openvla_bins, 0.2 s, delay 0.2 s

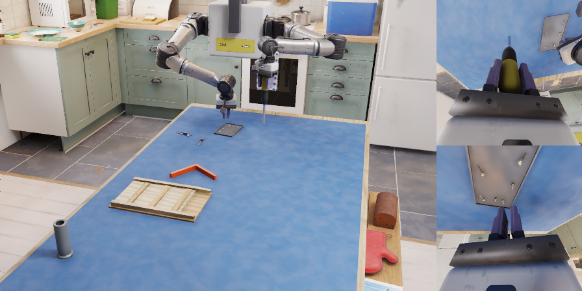R 38 -152 2300, 0 77 64, -100 1 -2, 10. L 208 -268 2087, -2 92 40, -72 -29 63, 32. Base. Camera 877, 0 -91 -41

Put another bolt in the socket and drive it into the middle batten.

133 137 147 128 125 127 27 128 128 128 128 128 128 0 128 128 128
